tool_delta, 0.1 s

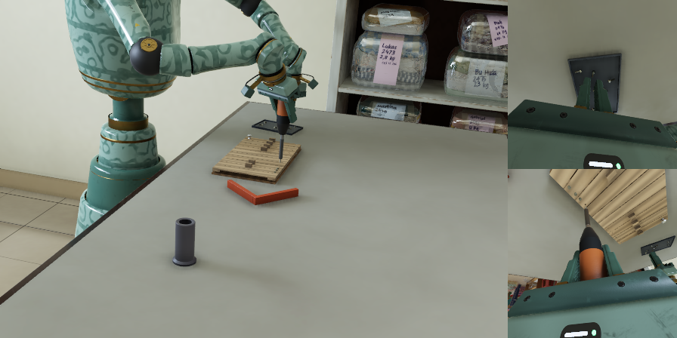R 116 478 1738, 33 88 33, -70 0 71, 37. L 150 605 2161, 0 100 -1, -73 -1 -68, 9. Base. Camera 643, 2 34 94, 100 -6 0

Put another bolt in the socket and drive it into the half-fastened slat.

R500500499500500500463 L500500500500500500501
